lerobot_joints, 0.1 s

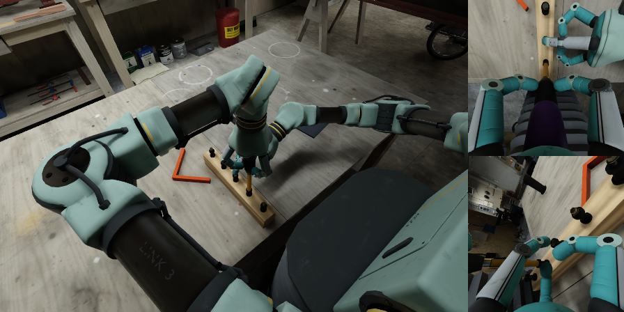R joints 47 35 -64 97 -83 51 -74, 466 24 103, -1 93 -37, 0 -37 -93, 10, tips 0 0 147, 17 10 109, -16 10 108. L joints 92 19 -85 115 -126 115 -3, 402 29 199, 2 0 -100, 50 -87 1, 27, tips 0 22 132, 19 -11 133, -17 -11 133. Torso joints 338. Base. Camera 151 245 661, 51 -35 -78, -61 -79 -5
{"right_j1.pos": 47.1, "right_j2.pos": 34.7, "right_j3.pos": -63.8, "right_j4.pos": 96.9, "right_j5.pos": -83.3, "right_j6.pos": 51.2, "right_j7.pos": -74.3, "right_grip.pos": 7, "right_thumb_x.pos": 0.0, "right_thumb_y.pos": 0.0, "right_thumb_z.pos": 146.7, "right_index_x.pos": 16.7, "right_index_y.pos": 9.7, "right_index_z.pos": 108.6, "right_middle_x.pos": -16.2, "right_middle_y.pos": 9.7, "right_middle_z.pos": 108.0, "left_j1.pos": 91.6, "left_j2.pos": 19.3, "left_j3.pos": -85.4, "left_j4.pos": 114.8, "left_j5.pos": -125.7, "left_j6.pos": 115.1, "left_j7.pos": -2.7, "left_grip.pos": 19, "left_thumb_x.pos": 0.0, "left_thumb_y.pos": 22.0, "left_thumb_z.pos": 132.3, "left_index_x.pos": 19.0, "left_index_y.pos": -11.1, "left_index_z.pos": 133.3, "left_middle_x.pos": -17.3, "left_middle_y.pos": -11.2, "left_middle_z.pos": 133.2, "t1.pos": 337.8, "forward.pos": 0.0, "left.pos": 0.0, "turn_left.pos": 0.0}

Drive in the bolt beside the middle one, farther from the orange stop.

{"right_j1.pos": 47.2, "right_j2.pos": 34.7, "right_j3.pos": -63.8, "right_j4.pos": 96.7, "right_j5.pos": -83.2, "right_j6.pos": 51.3, "right_j7.pos": -74.4, "right_grip.pos": 7, "right_thumb_x.pos": 0.0, "right_thumb_y.pos": 0.1, "right_thumb_z.pos": 146.8, "right_index_x.pos": 16.6, "right_index_y.pos": 9.4, "right_index_z.pos": 108.5, "right_middle_x.pos": -16.1, "right_middle_y.pos": 9.3, "right_middle_z.pos": 108.3, "left_j1.pos": 89.9, "left_j2.pos": 19.3, "left_j3.pos": -86.6, "left_j4.pos": 114.9, "left_j5.pos": -126.8, "left_j6.pos": 114.2, "left_j7.pos": -2.4, "left_grip.pos": 17, "left_thumb_x.pos": 0.0, "left_thumb_y.pos": 22.3, "left_thumb_z.pos": 132.2, "left_index_x.pos": 18.7, "left_index_y.pos": -10.2, "left_index_z.pos": 133.1, "left_middle_x.pos": -15.8, "left_middle_y.pos": -9.9, "left_middle_z.pos": 132.7, "t1.pos": 337.1, "forward.pos": 0.0, "left.pos": 0.0, "turn_left.pos": 0.0}
